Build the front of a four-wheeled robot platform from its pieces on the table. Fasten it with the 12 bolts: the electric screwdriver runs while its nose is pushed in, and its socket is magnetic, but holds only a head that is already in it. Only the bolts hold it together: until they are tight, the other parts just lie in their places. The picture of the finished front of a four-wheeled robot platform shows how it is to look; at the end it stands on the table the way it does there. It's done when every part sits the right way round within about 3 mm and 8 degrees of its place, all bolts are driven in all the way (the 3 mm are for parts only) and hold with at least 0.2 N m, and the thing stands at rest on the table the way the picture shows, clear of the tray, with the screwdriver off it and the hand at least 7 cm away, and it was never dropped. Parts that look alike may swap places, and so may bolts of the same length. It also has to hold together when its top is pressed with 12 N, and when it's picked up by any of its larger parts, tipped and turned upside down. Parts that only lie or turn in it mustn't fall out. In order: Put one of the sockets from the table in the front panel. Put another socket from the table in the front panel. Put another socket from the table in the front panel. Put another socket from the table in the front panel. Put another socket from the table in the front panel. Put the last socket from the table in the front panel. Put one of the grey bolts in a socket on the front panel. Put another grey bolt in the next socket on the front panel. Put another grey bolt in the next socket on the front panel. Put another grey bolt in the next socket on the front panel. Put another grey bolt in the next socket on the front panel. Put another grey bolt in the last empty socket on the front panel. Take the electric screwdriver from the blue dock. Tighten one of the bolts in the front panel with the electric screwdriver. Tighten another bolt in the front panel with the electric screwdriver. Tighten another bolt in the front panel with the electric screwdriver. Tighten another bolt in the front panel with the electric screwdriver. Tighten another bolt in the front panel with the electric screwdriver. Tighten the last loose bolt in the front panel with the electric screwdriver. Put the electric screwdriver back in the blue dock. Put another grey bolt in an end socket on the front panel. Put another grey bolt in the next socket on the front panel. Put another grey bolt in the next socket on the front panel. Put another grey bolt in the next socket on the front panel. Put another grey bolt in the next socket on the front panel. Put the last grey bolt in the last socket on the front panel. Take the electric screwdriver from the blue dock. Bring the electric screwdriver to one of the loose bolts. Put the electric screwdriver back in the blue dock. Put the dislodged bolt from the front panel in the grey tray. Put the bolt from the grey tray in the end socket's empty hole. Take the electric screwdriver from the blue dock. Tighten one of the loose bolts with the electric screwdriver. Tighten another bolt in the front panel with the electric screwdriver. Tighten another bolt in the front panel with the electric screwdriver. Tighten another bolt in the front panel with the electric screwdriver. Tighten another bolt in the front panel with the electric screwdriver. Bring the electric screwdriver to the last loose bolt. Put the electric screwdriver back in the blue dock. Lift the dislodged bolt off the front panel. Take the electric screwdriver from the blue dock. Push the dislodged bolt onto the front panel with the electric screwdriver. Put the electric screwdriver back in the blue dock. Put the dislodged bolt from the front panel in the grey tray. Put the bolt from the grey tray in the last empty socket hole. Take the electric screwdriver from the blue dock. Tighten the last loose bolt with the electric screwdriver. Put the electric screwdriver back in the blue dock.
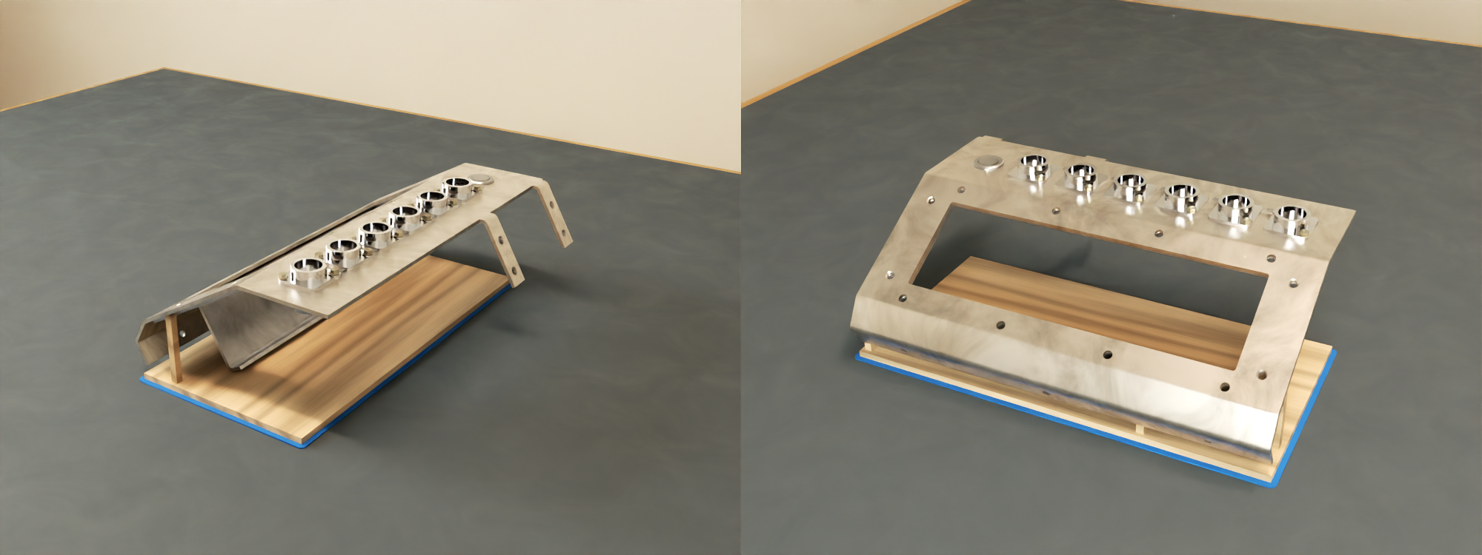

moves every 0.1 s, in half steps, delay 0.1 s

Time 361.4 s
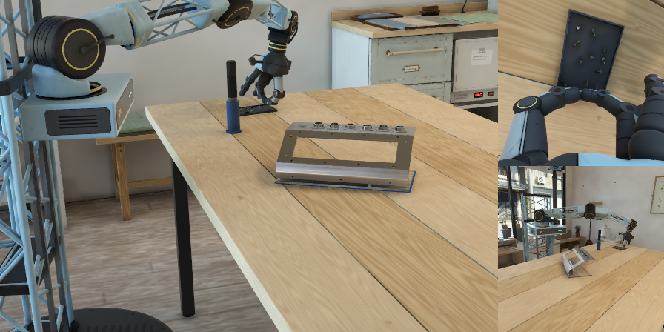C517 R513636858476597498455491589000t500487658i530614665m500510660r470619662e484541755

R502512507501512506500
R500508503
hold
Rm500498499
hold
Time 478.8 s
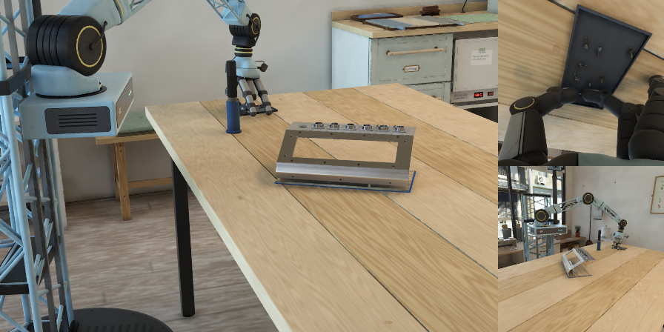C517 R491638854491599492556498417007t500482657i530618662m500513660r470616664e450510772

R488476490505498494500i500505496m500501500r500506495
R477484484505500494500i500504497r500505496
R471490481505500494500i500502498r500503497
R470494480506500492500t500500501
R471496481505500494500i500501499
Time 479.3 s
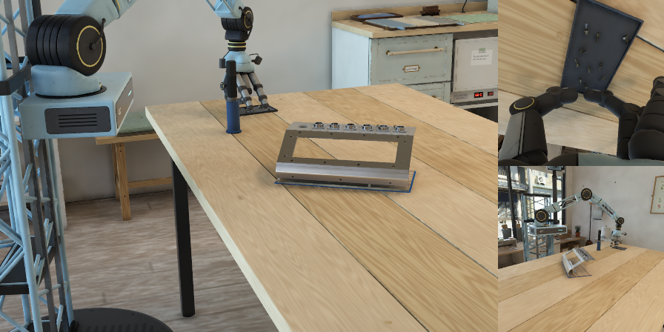C517 R487633851496600496556499417009t500483657i530623658m500515660r470624657e445499769

R474496484504500495500r500504496
R482500487501500496500r500505496
R488500490
hold
R498500496500500500500r500501499
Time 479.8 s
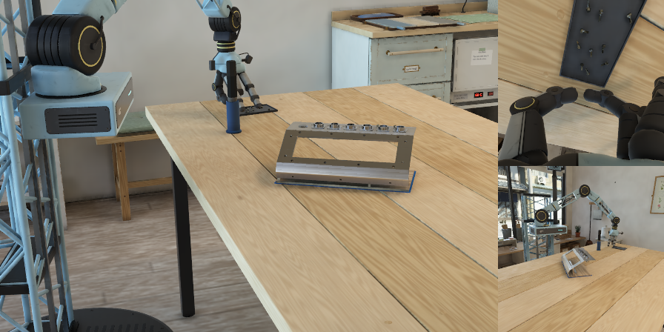C517 R481633847500600499556499417009t500482658i530625657m500515660r470624658e440491767

hold
hold
hold
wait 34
R509494502500498500500
R523486504500494500500
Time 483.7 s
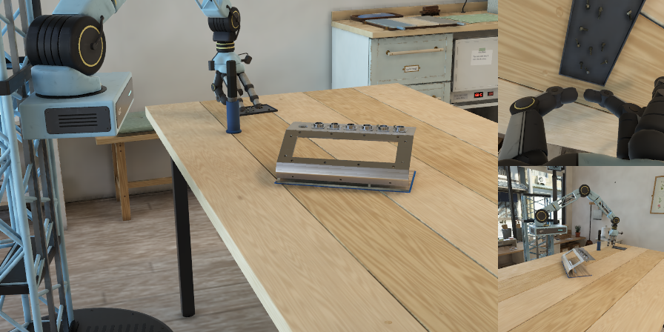C517 R481633847500600499556499417009t500482658i530625657m500515660r470625657e439491767

R546486504496478502500
R572492508490454502500
R584502508487436503500
R586506507486430501500
R584508505487436500500
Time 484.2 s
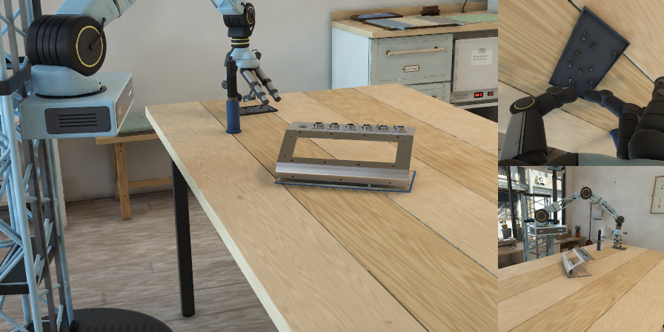C517 R495631848500600493579496439009t500482658i530625657m500515660r470625657e449499767

R582512508490448499500
R566516508494468498500
R543520505497486497500
R520516501
R508508499
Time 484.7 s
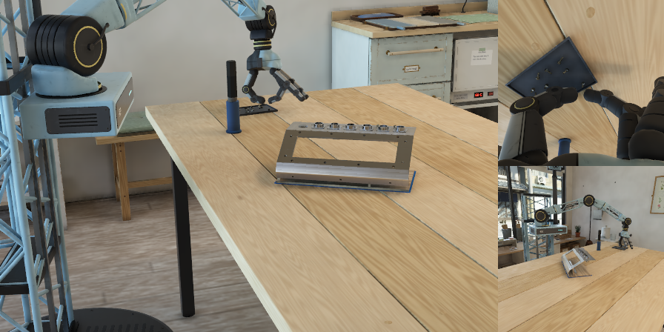C517 R514635850505599485597492476009t500482658i530625657m500515660r470625657e458516770

hold
hold
hold
hold
hold
hold
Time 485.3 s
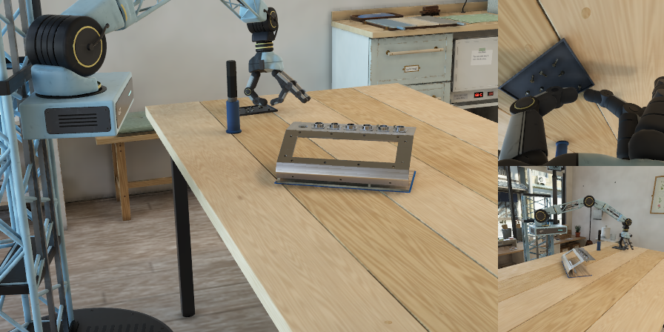C517 R515636850505599486597491475009t500482658i530625657m500515660r470625657e459517770

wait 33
R500502500
R500510500t500502499i500497503m500498499r500497502
R500516497i500494505r500496504
R500514497i500493506r500494505
R498510499i500494505r500493505
R497506500i500495504m500499500r500495504
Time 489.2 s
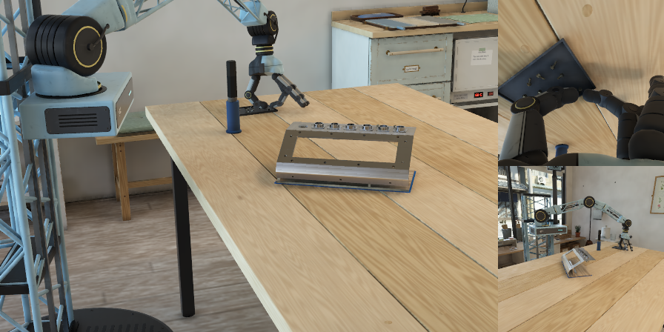C517 R515639850505599485597491475006t500484657i530619662m500513659r470620661e459518770

R499504502r500496503
R500502500t500500501i500508493m500501501r500508493
Rm500501501
Ri500508493r500508493
R500500500
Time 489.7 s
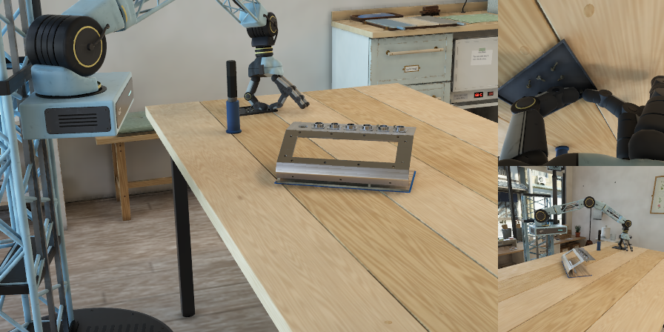C517 R514640850505599486597491475005t500484658i530623658m500513659r470622658e459519770

Rm500501501
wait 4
Rt500501500m500500501
Rt500504500m500496500
Rt500505500m500495500
Rt500505500m500495500
Rt500501500m500500501
Rt500500499i500498502m500498499r500498502
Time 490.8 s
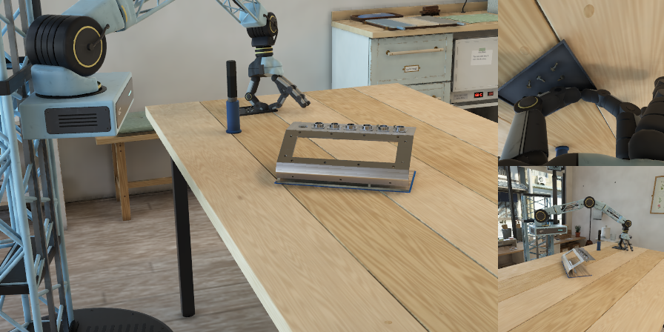C517 R514640850505599486597491475000t500487658i530625657m500510660r470624657e459519770

Ri500496504r500497503
Ri500495505r500496504
Ri500493506r500495505
Ri500496503r500493506
Ri500499501r500495504
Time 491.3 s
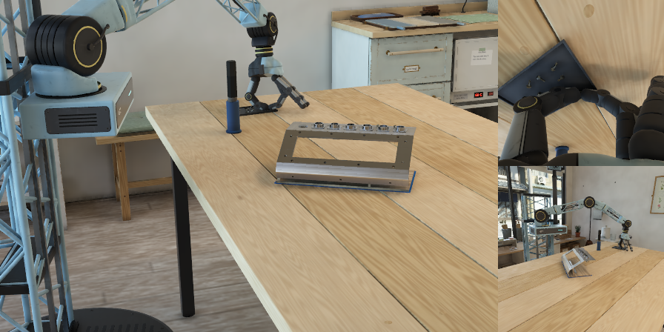C517 R515640850505599486597491475000t500487658i530620661m500510660r470621660e459519770

Rt500501499i500498501r500499500
Ri500497502r500500499
Ri500499501r500498501
Ri500498501
R500498500503496500500
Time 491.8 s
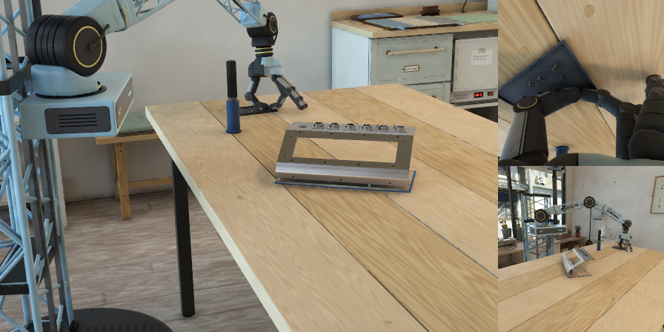C517 R514640850505599486597491475000t500487658i530616664m500510660r470616664e459519770

R498492499507490498500i500499500
R500488497515478497500i500499500
R498484496524458496500
R498484496532444496500e535418433
R495486496537440500500
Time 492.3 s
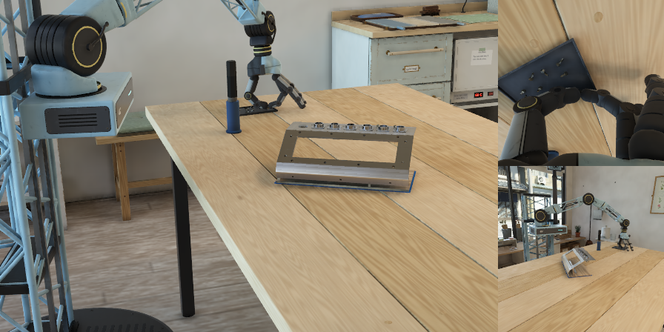C517 R514638850508600497599491492000t500487658i530613665m500510660r470614665e460509765

R494492498534446503500i500501500
R494500501529456506500
R494506501522468505500
R500510497
R500508497
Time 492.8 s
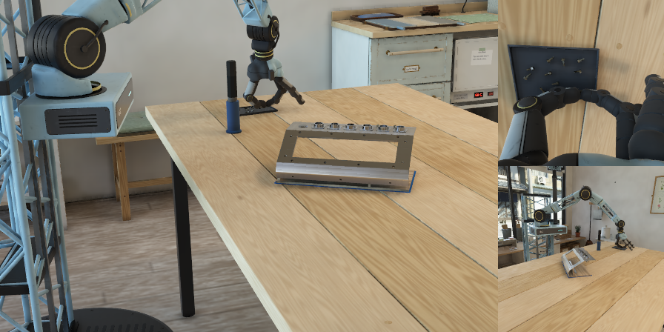C517 R512637851502596526593489534000t500487658i530614665m500510660r470614665e475500748

Rm500498499
hold
hold
hold
hold
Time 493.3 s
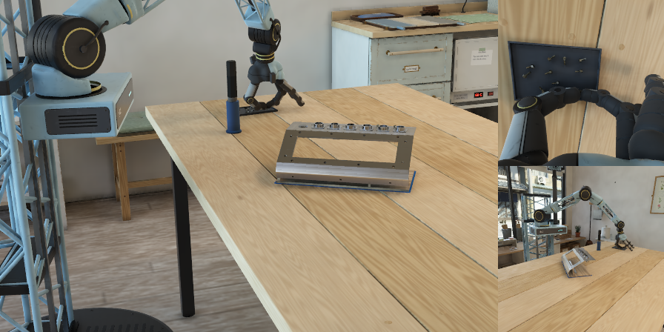C517 R512638851501596528593489535000t500487658i530614665m500510660r470614665e476501746

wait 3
Ri500499501r500499501
R501502498t500502499i500498501r500498501
R503504497i500497502r500498502
R502504494r500498502
R501502496m500497498
R501502496i500499501r500498501
R501500496r500500499
